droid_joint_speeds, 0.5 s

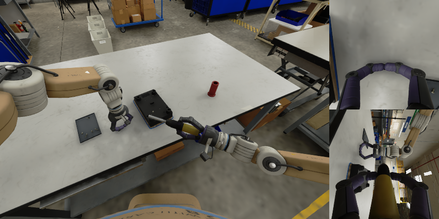R joints 41 48 -90 109 19 14 46, 374 -43 156, 39 92 3, -1 -3 100, 23, tips 0 -21 130, 0 18 130. L joints 86 12 -113 61 -66 6 96, 463 203 -4, 0 1 -100, -71 71 1, 0, tips 0 9 128, 0 -7 128. Torso joints 468. Base. Head 0 50. Camera 100 -1 572, 64 0 -77, 0 -100 0

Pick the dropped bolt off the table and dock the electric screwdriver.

[0.00, 0.00, 0.00, 0.00, 0.00, 0.00, 0.00, 0.93, 0.000, 0.000, 0.000, 0.000, 0.000, 0.000, 0.05, 0.03, 0.03, 0.07, -0.05, -0.01, 0.03, 1.00, 0.000, -0.002, 0.001, 0.000, 0.002, -0.001, 0.000, 0.000, 0.000, 0.000, 0.00, 0.00]
